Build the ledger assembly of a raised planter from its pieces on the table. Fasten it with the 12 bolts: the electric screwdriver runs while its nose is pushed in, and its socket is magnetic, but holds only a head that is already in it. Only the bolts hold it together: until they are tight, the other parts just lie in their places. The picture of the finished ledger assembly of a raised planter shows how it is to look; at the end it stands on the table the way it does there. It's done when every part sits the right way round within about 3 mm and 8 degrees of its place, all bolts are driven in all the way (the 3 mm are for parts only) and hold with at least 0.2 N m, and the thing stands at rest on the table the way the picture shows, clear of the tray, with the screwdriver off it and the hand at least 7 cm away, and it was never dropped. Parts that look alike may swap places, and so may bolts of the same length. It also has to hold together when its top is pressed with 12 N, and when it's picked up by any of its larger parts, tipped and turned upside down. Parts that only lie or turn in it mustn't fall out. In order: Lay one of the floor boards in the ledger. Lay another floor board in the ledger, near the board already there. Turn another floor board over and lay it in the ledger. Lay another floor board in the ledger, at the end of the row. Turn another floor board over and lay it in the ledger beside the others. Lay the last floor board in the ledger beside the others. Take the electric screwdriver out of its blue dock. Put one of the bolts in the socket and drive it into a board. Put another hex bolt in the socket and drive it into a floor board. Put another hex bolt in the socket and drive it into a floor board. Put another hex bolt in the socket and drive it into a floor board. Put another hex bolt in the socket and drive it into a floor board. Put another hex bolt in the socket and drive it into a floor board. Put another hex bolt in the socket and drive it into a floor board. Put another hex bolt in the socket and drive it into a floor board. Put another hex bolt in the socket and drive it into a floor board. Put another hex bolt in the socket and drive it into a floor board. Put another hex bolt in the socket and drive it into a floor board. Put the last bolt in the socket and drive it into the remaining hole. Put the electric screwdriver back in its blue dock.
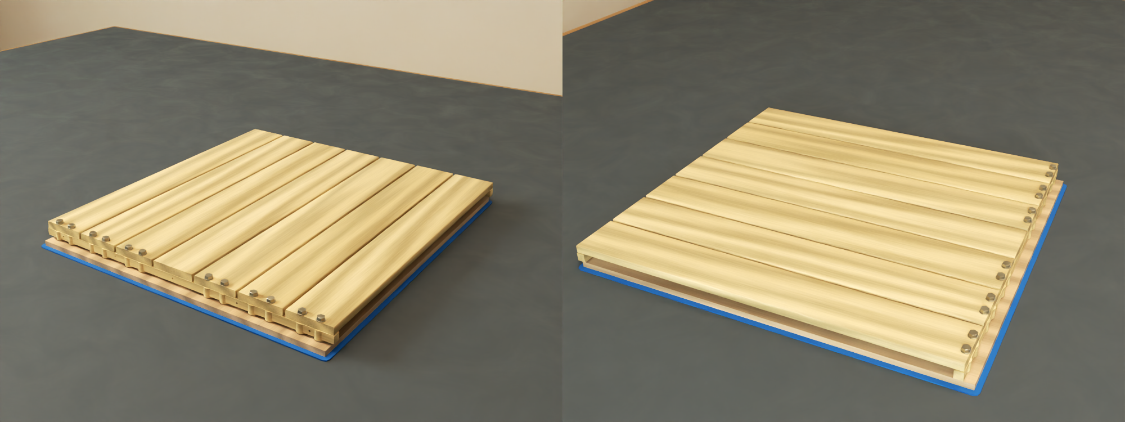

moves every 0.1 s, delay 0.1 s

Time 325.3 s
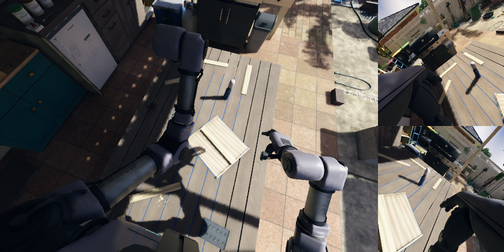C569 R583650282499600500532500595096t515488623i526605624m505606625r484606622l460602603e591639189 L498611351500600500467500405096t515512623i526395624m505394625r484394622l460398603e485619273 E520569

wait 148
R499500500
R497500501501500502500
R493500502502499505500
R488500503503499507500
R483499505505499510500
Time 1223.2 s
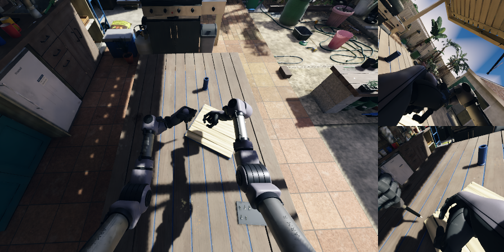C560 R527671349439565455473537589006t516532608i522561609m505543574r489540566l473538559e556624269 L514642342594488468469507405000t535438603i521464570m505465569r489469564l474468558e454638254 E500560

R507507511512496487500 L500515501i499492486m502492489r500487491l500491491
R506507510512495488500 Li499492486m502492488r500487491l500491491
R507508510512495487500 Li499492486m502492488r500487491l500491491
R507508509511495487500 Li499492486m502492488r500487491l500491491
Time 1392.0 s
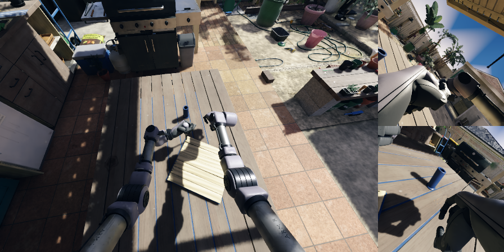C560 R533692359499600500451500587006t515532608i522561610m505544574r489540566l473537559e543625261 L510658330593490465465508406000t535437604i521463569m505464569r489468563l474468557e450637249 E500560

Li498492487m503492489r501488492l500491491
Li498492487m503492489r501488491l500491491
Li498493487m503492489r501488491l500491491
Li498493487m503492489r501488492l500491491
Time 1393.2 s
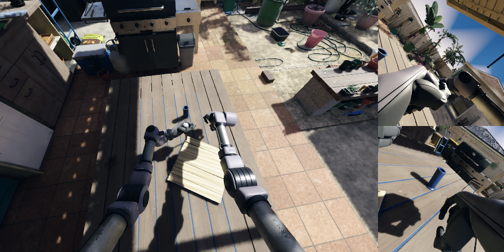C560 R533692359499600500451500587006t515532608i522561610m505544574r489540566l473537559e543625261 L510658330593490465465508406000t535437604i521463569m505464569r489468563l474468557e449637249 E500560

Li498493487m503492489r501488492l500491491
L499504499i498493487m503492489r501488492l500491491
Li498493487m503492489r501488492l500491491
Li498492487m503492489r501488492l500491491
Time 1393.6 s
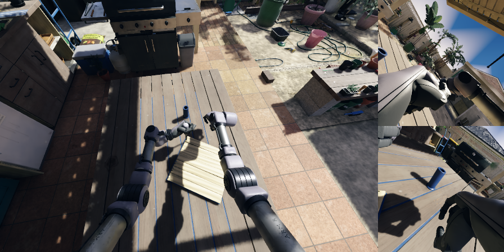C560 R533692359499600500451500587006t515532608i522561610m505544574r489540566l473537559e543625261 L510659330593490465465508406000t535437604i521463569m505464569r489468563l474468557e449636250 E500560

Li498492487m503492489r501488492l500491491
Li498493487m503492489r501488492l500491491
Li498493487m503492489r501488492l500491491
Li498493487m503492489r501488492l500491491
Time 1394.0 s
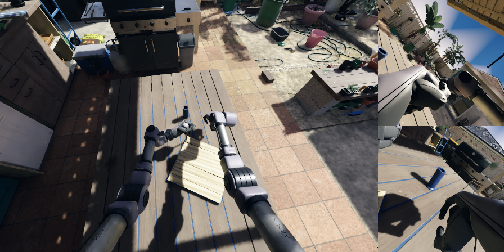C560 R533692359499600500451500587006t515532608i522561610m505544574r489540566l473537559e543625261 L510659330593490465465508406000t535437604i521463569m505464569r489468563l474468557e449636250 E500560

Li498492487m503492489r501488491l500491491
Li498492487m503492489r501488491l500491491
Li498493487m503492489r501488492l500491491
L499503499i498493487m503492489r501488492l500491491
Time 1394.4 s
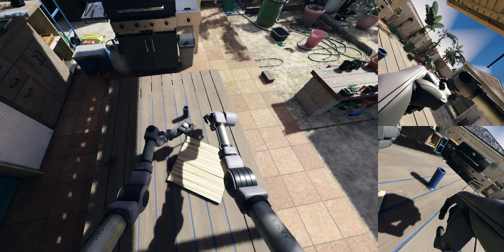C560 R533692359499600500451500587006t515532608i522561610m505544574r489540566l473537559e543625261 L510659330593490465465508406000t535437604i521463569m505464569r489468563l474468557e449636250 E500560

Li498493487m503492489r501488492l500491491
Li498492487m503492489r501488492l500491491
Li498492487m503492489r501488492l500491491
L499503499i498493487m503492489r501488492l500491491
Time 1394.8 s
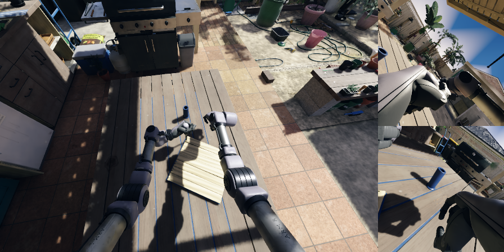C560 R533692359499600500451500587006t515532608i522561610m505544574r489540566l473537559e543625261 L510659330593490465465508406000t535437604i521463569m505464569r489468563l474468557e449636250 E500560

Li498493487m503492489r501488492l500491491
Li498493487m503492489r501488492l500491491
Li498492487m503492489r501488491l500491491
L499503499i498493486m503492489r501488491l500491491
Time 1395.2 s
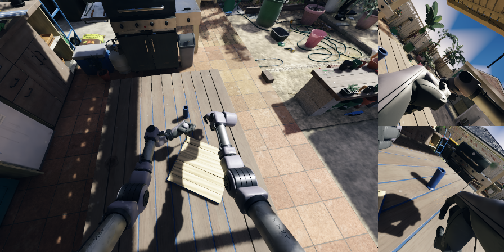C560 R533692359499600500451500587006t515532608i522561610m505544574r489540566l473537559e543625261 L510659330593490465466508406000t535437604i521463570m505464569r489468564l474468558e449636250 E500560

Li498493486m503493489r501488491l500491491
Li498493486m503492489r501488492l500491491
Li498493486m503492489r501488492l500491491
Li498493486m503492489r501488492l500491491
Li498493486m503492489r501488491l500491491
Li498493486m503492489r501488491l500491491
Li498493486m503492489r501488491l500491491
Li498493486m503492489r501488492l500491491
Li498493487m503492489r501488492l500491491
Li498492487m503492489r501488492l500491491
Li498493486m503492489r501488491l500491491
Li498493486m503492489r501488491l500491491
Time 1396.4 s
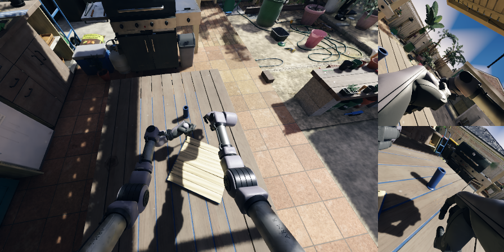C560 R533692359499600500451500587006t515532608i522561610m505544574r489540566l473537559e543625261 L510659330593490465465508406000t535437604i521463569m505464569r489468563l474468557e449636250 E500560

Li498493486m503493489r501488491l500492491
Li498493487m503492489r501488492l500492491
Li498492487m503492489r501488492l500491491
Li498492487m503492489r501488492l500491491
Li498493486m503492489r501488492l500491491
Li498493486m503492489r501488491l500491491
Li498493486m503492489r501488491l500491491
Li498492487m503492489r501488491l500491491
Li498492487m503492489r501488492l500491491
Li498493487m503492489r501488492l500491491
Li498493487m503492489r501488492l500491491
Li498493486m503492489r501488492l500491491
Li498493486m503492489r501488492l500491491
Li498493487m503492489r501488491l500491490
Li498492487m503492489r501488491l500491490
Li498492487m503492489r501488491l500491491
Li498492487m503492489r501488492l500491491
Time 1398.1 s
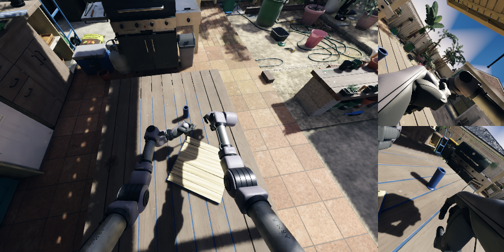C560 R533692359499600500451500587006t515532608i522561610m505544574r489540566l473537559e543625261 L510659330593490465465508406000t535437604i521463569m505464569r489468563l474468557e449636250 E500560

Li498493487m503492489r501488492l500491491
Li498493487m503492489r501488492l500491491
Li498493487m503492489r501488492l500491491
Li498492487m503492489r501488492l500491491
R500499499 Li498492487m503492489r501488492l500491491
R502488497500501500500 L498499499i498493487m503492489r501488492l500491491
R506476493500504500500 L498493500i498493486m503492489r501488492l500491491
R517475482500509501500 L498485501i498493487m503492489r501488492l500491491
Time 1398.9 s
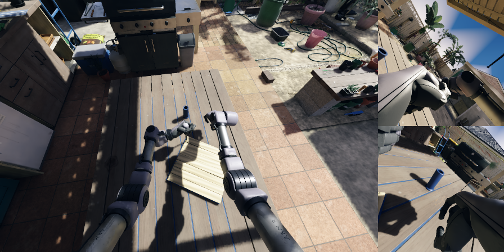C560 R534687358499600500453499588006t515532608i522561610m505544574r489540566l473537559e543628258 L509658330593490465465508406000t535437604i521463569m505464569r489468563l474468557e449637249 E500560

R528480472500513502500 L496474501i498492487m503492489r501488492l500491491
R533487466500516502500 L488473494i498492487m503492489r501488492l500491491
R534491464500518502500 L476473488i498492487m503492489r501488492l500491491
R533493462500518502500 L467474484i498493487m503492489r501488492l500491491
